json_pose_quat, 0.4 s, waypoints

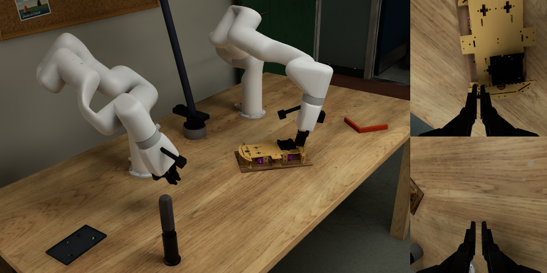R 334 -436 124, 15 35 -92, 6 -93 -35, 10. L 488 60 99, -17 -16 -97, -67 74 0, 5. Camera 1227 -1187 815, -63 64 -44, 73 68 -6
{"right": {"position": [0.334, -0.436, 0.124], "rotation": [0.180, -0.980, -0.017, -0.078], "gripper": 0.010}, "left": {"position": [0.488, 0.060, 0.099], "rotation": [0.110, 0.355, -0.928, 0.043], "gripper": 0.005}}

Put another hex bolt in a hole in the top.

{"right": {"position": [0.315, -0.498, 0.117], "rotation": [0.169, -0.966, 0.196, -0.020]}, "left": {"position": [0.488, 0.060, 0.087], "rotation": [0.109, 0.355, -0.927, 0.044], "gripper": 0.000}}
